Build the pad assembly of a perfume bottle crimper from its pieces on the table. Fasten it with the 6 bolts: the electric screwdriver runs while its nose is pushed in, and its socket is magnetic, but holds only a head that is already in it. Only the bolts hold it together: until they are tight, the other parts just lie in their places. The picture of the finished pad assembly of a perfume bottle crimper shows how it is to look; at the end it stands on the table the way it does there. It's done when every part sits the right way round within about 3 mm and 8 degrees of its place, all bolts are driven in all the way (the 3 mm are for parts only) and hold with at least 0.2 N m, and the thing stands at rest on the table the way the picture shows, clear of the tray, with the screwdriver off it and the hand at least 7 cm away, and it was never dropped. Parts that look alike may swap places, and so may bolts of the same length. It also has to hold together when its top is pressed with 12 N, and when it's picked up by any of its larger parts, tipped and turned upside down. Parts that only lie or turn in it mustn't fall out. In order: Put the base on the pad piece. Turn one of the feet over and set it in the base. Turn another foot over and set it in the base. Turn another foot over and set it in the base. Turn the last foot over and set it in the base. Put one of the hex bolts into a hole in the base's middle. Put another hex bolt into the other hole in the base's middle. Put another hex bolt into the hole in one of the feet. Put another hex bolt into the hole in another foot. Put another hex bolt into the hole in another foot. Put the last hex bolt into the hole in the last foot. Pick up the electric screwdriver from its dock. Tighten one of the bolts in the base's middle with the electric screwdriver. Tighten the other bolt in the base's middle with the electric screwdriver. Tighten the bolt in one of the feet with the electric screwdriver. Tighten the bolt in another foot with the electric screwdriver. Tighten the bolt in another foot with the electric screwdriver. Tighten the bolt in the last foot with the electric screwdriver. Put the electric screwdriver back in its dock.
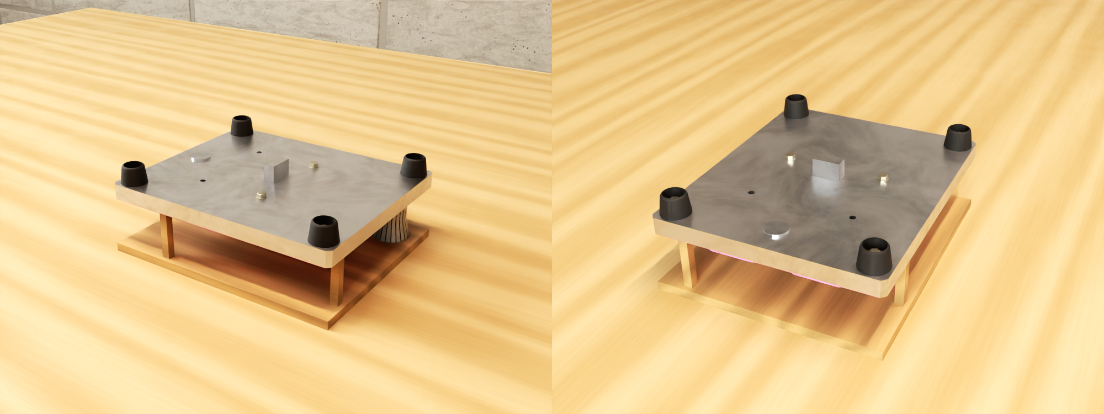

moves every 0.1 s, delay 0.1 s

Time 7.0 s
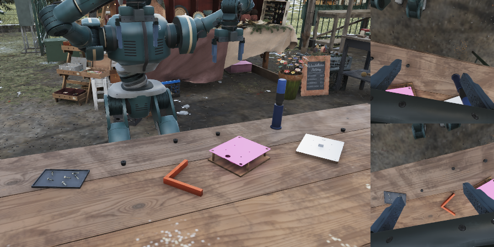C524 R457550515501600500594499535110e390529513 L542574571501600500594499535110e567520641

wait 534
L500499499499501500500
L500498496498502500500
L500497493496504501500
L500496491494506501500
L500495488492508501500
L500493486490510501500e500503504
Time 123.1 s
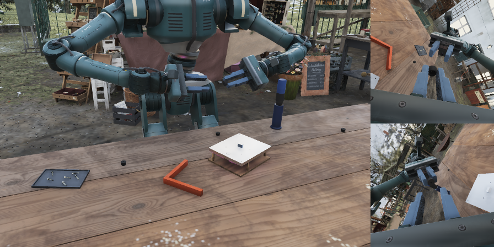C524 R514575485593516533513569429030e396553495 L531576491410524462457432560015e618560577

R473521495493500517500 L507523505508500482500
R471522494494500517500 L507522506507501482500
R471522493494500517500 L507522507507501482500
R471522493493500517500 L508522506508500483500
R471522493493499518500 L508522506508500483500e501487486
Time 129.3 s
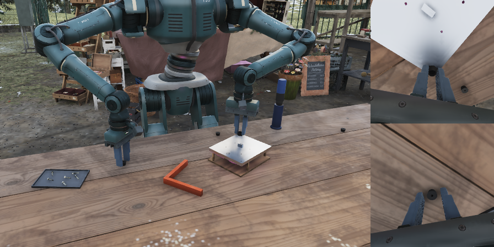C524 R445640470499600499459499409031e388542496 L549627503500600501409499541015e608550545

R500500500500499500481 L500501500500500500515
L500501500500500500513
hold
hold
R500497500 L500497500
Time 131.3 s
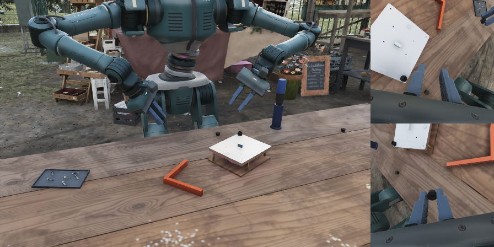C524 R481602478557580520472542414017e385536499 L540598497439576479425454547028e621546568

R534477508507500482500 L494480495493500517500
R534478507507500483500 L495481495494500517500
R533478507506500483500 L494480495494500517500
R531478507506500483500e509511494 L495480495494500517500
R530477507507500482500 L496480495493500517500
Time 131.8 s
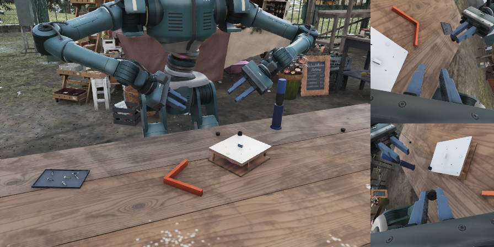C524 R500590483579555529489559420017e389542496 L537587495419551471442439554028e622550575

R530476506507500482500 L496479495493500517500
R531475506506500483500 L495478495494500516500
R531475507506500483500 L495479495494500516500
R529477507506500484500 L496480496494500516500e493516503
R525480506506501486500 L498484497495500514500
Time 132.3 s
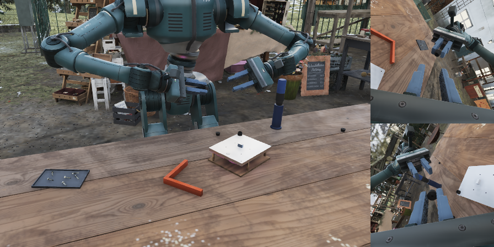C524 R516577486591523534510568427017e396551493 L535576492408520467463431562028e619559579

R521484505505501488500 L498487497496500511503
R515489503503500491500 L498490498497500508500
R509493502502500495500 L499494498498500505496
R504496501501500498500 L499497499
R501499501500500499500
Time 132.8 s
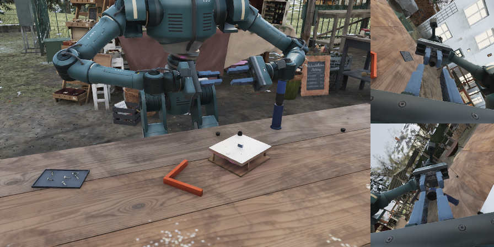C524 R526569488594502534523570433017e403561493 L534569491406501466476429566029e616565579

R500500500
hold
hold
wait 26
L498500499
L492500497
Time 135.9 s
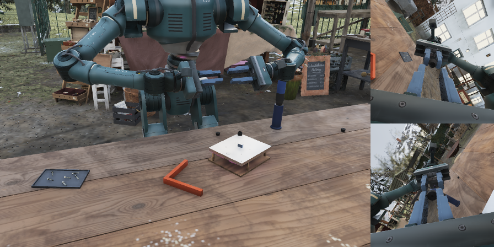C524 R527569488594501534523570433017e404561493 L534569491406500466476429566027e616565579

L487500495
L486499495
L488499495
L491499496
L494500497
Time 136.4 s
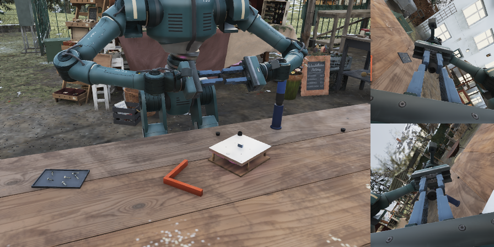C524 R527569488594501534523570433017e404561493 L528568488406500466476429566027e614566575

hold
hold
L500500500500499500482
hold
hold
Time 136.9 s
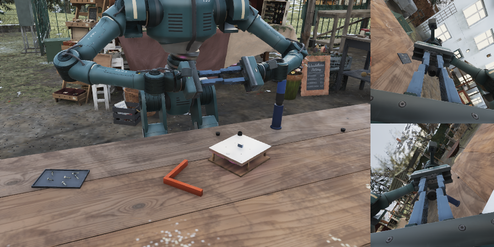C524 R527569488594501534523570433017e404561493 L526568488406500466476429566027e613567574

hold
hold
hold
hold
L501500500500500500504
hold
hold
hold
hold
L500500500
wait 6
R500500500500500500515
R500500500500500500513
hold
hold
hold
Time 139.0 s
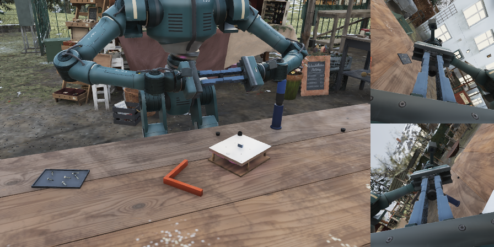C524 R527569488594501534523570433017e404561493 L526568488406500465476429566015e613567574

hold
hold
hold
R499500500
R492501497 L506502502500500499500
R483501494500500501500 L514504503501500497500
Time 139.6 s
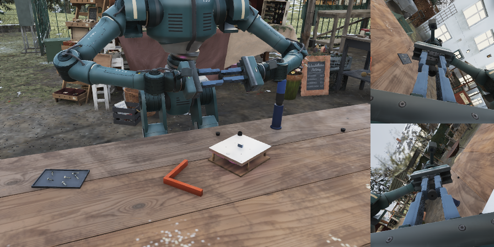C524 R526569488594501534524570433030e404561493 L527568488406500465475429566015e613567574

R472501490499500503500 L516510502503500492500
R464501486497500506500 L514516499505501487500
R457502483496500510500 L513521497506501484500
R455502483496499511503e473467509 L514522496506500483500
R455502483496499511500 L514522496507500483500
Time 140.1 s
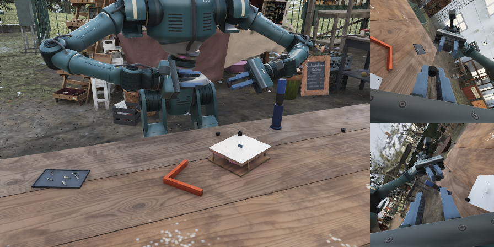C524 R508570481593514533515569430030e392553497 L535576488408522467461431561015e618560574

R456502483496500511496 L514522497507500483500
R461503485496500510500 L514522497506500483500
R467502488497500509500 L515521496506500483500
R476502491498500507500 L516521496507500483500
R485502494498500504500 L516521497507500483500
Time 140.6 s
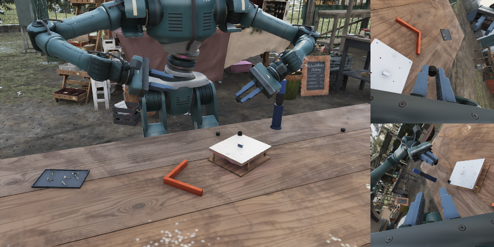C524 R486571474589533532502566425029e381539504 L543589485422556472439441553015e620549568

R493501496 L515521498506500483500
R497500498 L515520498506500483500
L516519497506500484500
L516520497506500484500
L515520498506500483500e496490482
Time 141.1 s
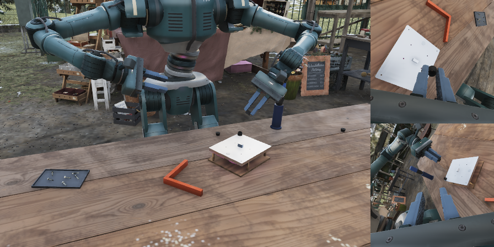C524 R484571472588535531501565424029e380538505 L551599484441578479424455547015e620545562

L516520498507500483500
L517519498507500483500
L517519498506500483500
L517518498506500483500
L517517498506500483500
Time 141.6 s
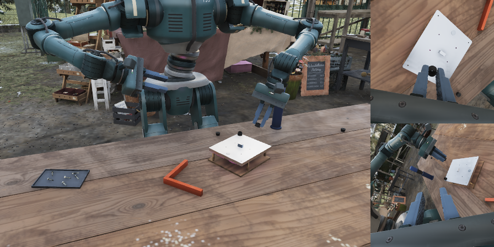C524 R484571473588535532501565424029e380538505 L560610483469594489413476543015e617541553

L517517497506500483500
L516517498506500484500
L513517498505500487500
L510518499504500490500
L506517500
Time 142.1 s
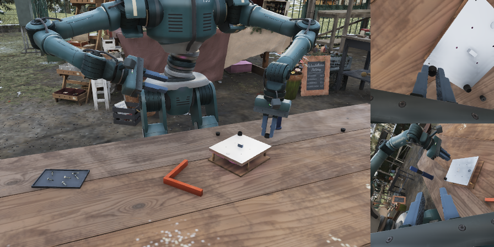C524 R484571473588535532501565424029e380538505 L568620482496600499409497542015e610541543

L502514500500500498500
L501509500
hold
hold
hold
hold
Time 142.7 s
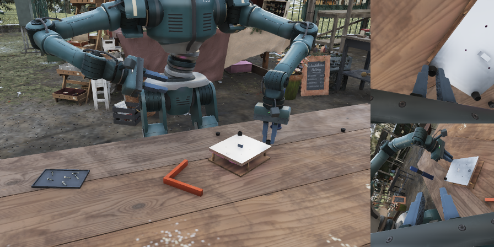C524 R484571473588535532501565424029e380538505 L570625482500600500409500542015e608543541

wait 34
L500502500
L500505500501500500500
L499507500
L499506500
L500504500500500500515
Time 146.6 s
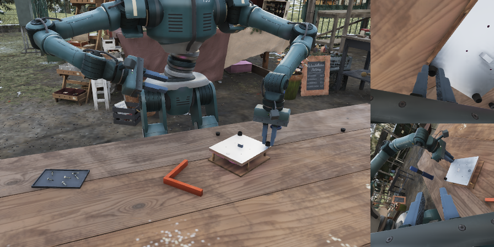C524 R484571473588535532501565424029e380538505 L569627482500600501409499542015e608544541

L500501500500500500513
hold
L500500500
L500495500
L500486501
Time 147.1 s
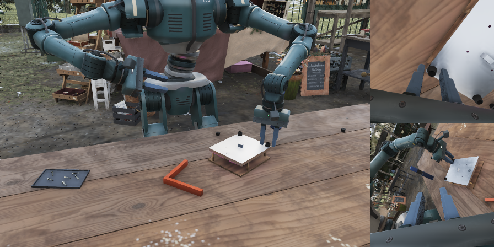C524 R484571473588535532501565424029e380538505 L570628482500600501409499542028e607545541

L500473500
L501461499
L501453499e507475502
L500451500
L500454501
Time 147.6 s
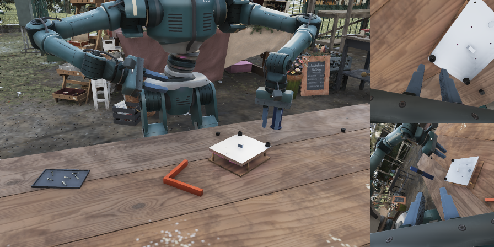C524 R484571473588535532501565424029e380538505 L570606481500600501409499542028e611534542

L500460501
L500469500
L500479500
L500487500
L500494500
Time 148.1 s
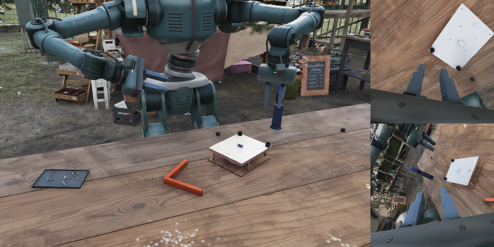C524 R484571473588535532501565424029e380538505 L570591482500600501409499542028e612528543

hold
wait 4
R500503500 L500503500
R500509500e501508499 L500510500
R500518500e500518499 L500518500e500517500
R500524500e500525499 L500524500e500523500
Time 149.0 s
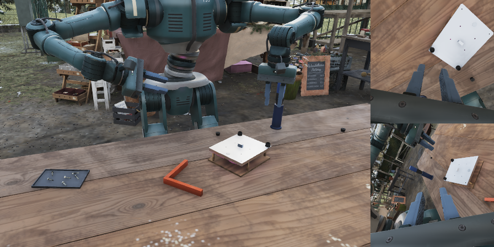C524 R484573473588535532501565424029e380539505 L570592482500600501409499542028e612528543

R500527500e500528499 L500527500e500527500
R500529500e500530499 L500529500e500530500
R500528500e500529499 L500528499e500529500
R500524500e499525498 L500524500e500525500
R500518500e499519498 L500517500
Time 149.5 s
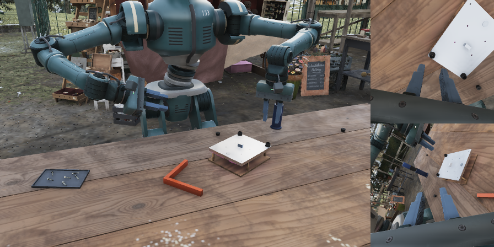C524 R484588473588535532501565424029e381554505 L570607482500600501409499542028e612543543

R500510500 L500509500
R500503500 L500503500
hold
hold
hold
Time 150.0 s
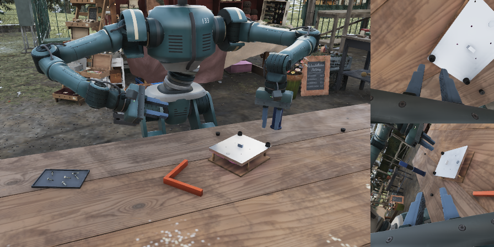C524 R484592473588535532501565424029e381559505 L570612482500600501409499542028e612548543

hold
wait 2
B500503500
B500510500
B499519500
B499526500
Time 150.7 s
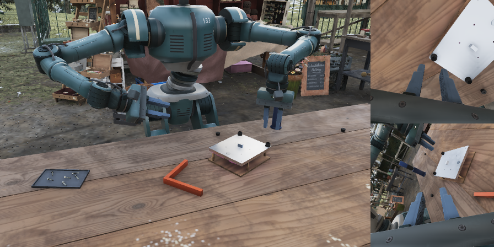C524 R486593473588535532501565424029e382559505 L572612482500600501409499542028e614548544

B499529500
B499529500
B499527500
B499522500
B500515500
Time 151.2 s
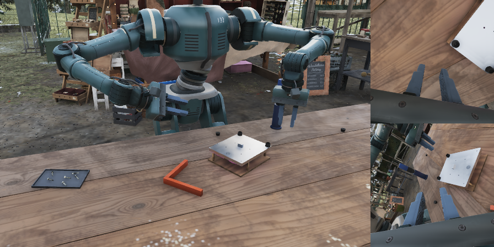C524 R500593479588535532501565424029e396559511 L586612488500600501409499542028e628548550

hold
hold
hold
hold
hold
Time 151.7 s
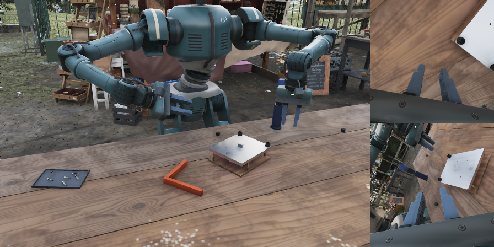C524 R502593480588535532501565424029e399559512 L588612489500600501409499542028e631548551

hold
hold
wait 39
R503503504499500503500
R507506510498500506500
R511510517496500510500
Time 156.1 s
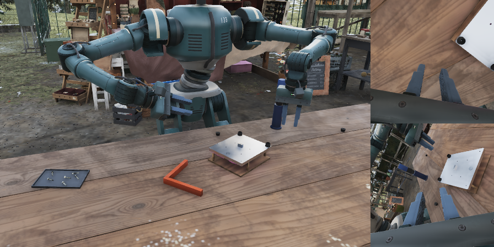C524 R504594481587538531499565424029e400559512 L588612489500600501409499542028e631548551

R514513522495500514500
R515515525494500516500
R515517526493500517500
R514516525493500517500
R514515524494500517504
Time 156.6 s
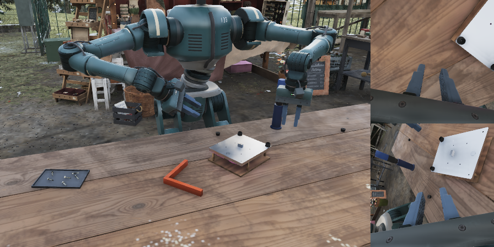C524 R511601493575560527485555418029e401558510 L588612489500600501409499542028e631548551

R514515525494500518500
R514515525494500518500
R514515524494500517497
R514515524493500517500
R514514525493501517500
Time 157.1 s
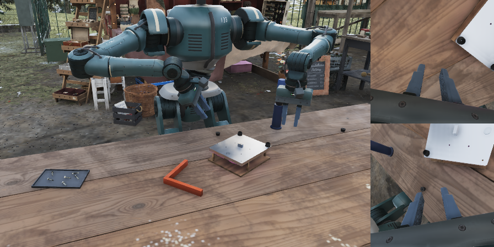C524 R518609506551584519470538413031e414561498 L588612489500600501409499542028e631548551

R514513525493501517500
R514513524494500517500e561506476
R514512524494500517500
R513513523494501517500
R513516522494500516505
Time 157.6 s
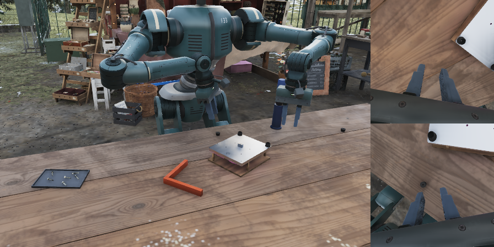C524 R526616519522597508461516409030e444566484 L588612489500600501409499542028e631549551

R511521518495500513500
R508526514496500510500
R505528509498500506497
R502528505499500503500
R501523502
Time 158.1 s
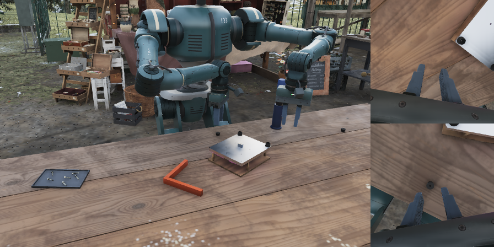C524 R531629528500600499459499409032e469572485 L588612489500600501409499542028e631549551

R500517502
R500509501
hold
hold
R500500500
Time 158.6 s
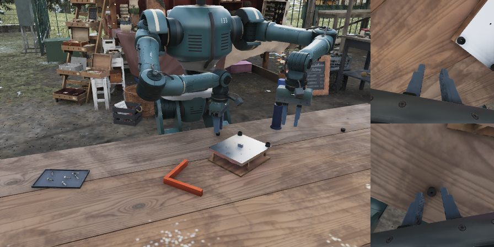C524 R531636529499600499459499409032e470576486 L588612489500600501409499542028e631549551

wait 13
R500501500 L499499500500500501500
R501505500 L496496501498500504500
R501508501 L493493501497500508500
R500507502 L488490502495500512500
R500506501500500500480 L485487503494500515500
L484486503494500517500
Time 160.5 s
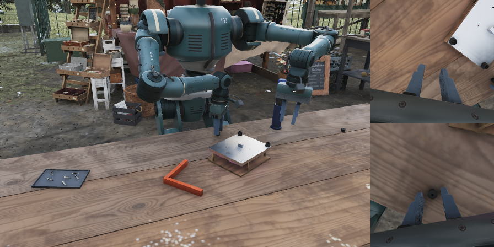C524 R532639529499600499459499409032e470577487 L585609490489599497410491542028e634549554

L485485503494500518500
L485485503493500518500
L484484503493500517500
L483484503493500517500
R500497500500500500493 L484484503494500517503
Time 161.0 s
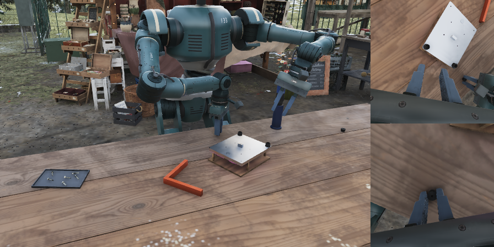C524 R532640529499600499459499409017e470577487 L576600492455588484417466545028e640554567

R500487500500500500504 L485483503494500518500
R500475499500500499500 L485483503493500518497
R500464497501500497500 L485483503493500517500
R502458495503500493500 L485482503493500517500
R504463492505500488500 L485481504494500517500e502507513
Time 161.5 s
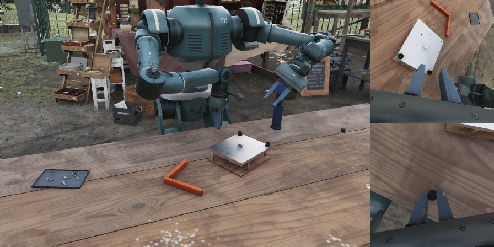C524 R532630529501600500459500409017e469573485 L568591493432569475430449550027e642558574

R505470489506500485500 L485481504494500518500
R506476488506500483500 L485481504493500518500
R507479488507500483500 L486482504493500517500
R508480488507500483500 L486482504493501517500
R508480487507500482500 L487482504494501517500
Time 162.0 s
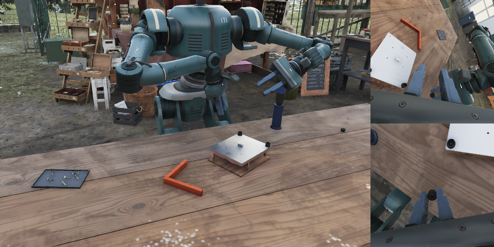C524 R535613523528595510462521410017e451568484 L560581495414540469449435557027e642563580

R508479486507500482500 L488482505494500517500
R507479485506500483500e468497509 L489483505494500516500
R507479486506500483500 L491486504494500514500
R507478486507500483500 L493489502495500512500
R506478486507500483500 L495492502497500508500
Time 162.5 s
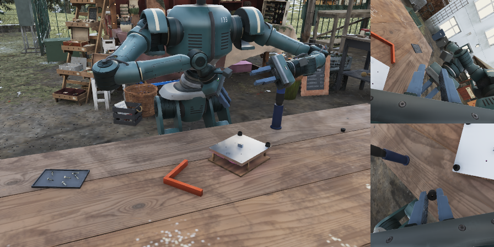C524 R539602516557579521472542414017e433568489 L554572498406509466470430565027e640572584

R505478486507500483500 L496494501498500505500
R505478487507500482500
R505478488506500482500 L499499500500500501500
R505478487506500483500
R504477486507500483500
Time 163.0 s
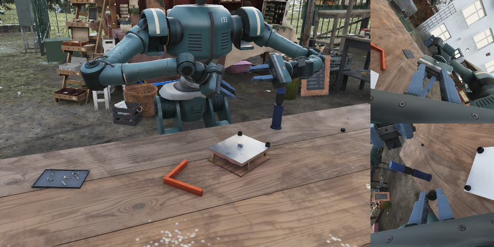C524 R542589508579553529489559420017e423570495 L552569498406500466476430567027e638576585

R505477486507500483500
R505477487506501483500
R505477487506500483500
R504478487506500484500
R503481488506500485500
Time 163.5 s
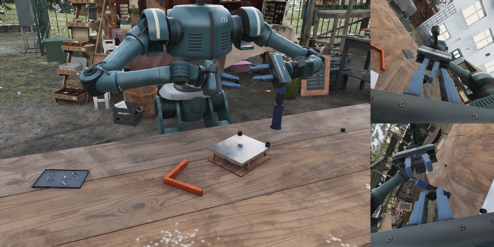C524 R544577501592522534510568428017e421578500 L552569498406500466476430567027e638576585

R502485491504500488500
R502489494503500492500
R501493497502500495500
R501497498
hold
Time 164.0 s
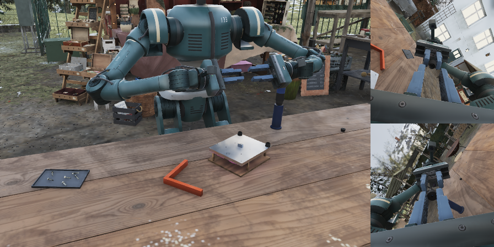C524 R545569496594502534523570433017e424585503 L552569498406500466476430567027e638576585

hold
hold
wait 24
L498500500
L492500498
L487500496500501500500
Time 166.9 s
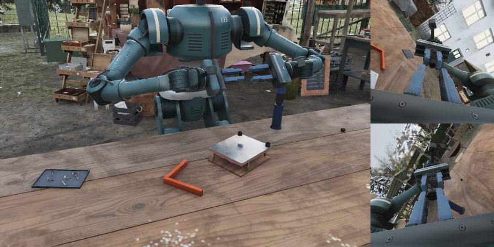C524 R545569496594501534524570433017e425586503 L552569498406500466476430567027e638576585

L487500495
L488500495
L491500496
L494499497
hold
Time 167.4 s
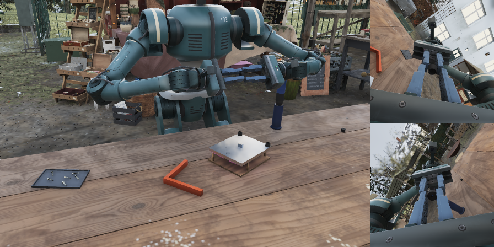C524 R545569496594501534524570433017e425586503 L545569496406500467476430567027e636577579

L499500500
L500501500500500500483
hold
L500500500
hold
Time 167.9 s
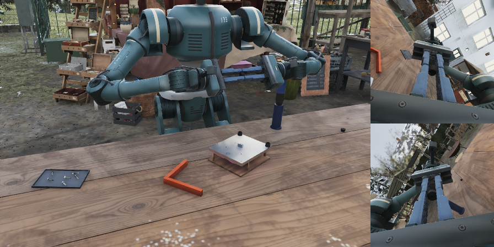C524 R545569496594501534524570433017e425586503 L545569496406500467476430567016e636578579

hold
L500500500500500500494
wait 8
R500500500500500500515
R500500500500500500513
hold
hold
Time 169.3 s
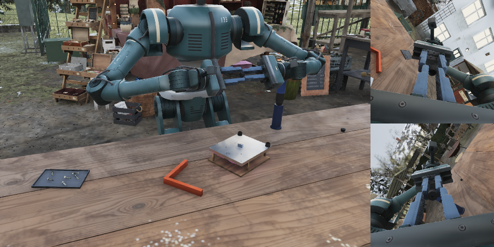C524 R545569496594501534523570433030e425586503 L545569496406500467476430567015e636577579

R499500500
R493500498 L503502501501500499500
R484500495 L508504502501500497500
R474501490499500503500 L503509500503500492500
R465502486498500506500 L494516495505500487500
R459502483497500509500 L488520492506500485500
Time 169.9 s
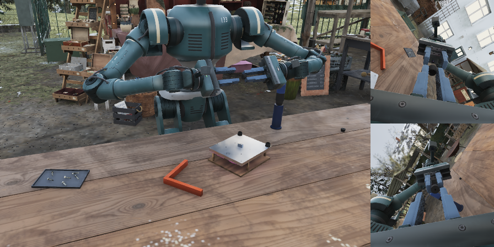C524 R537569493594505534521570432030e416581506 L546572496406509467471430565015e638573577

R456503483496500511500 L488521491506500484500
R454503484495500511500 L489521491506500483500e500472474
R454504484495500511500 L488521491506500483500
R455504482496499512500 L489522492506499483500
R456503481496499512500 L489522493507499483500
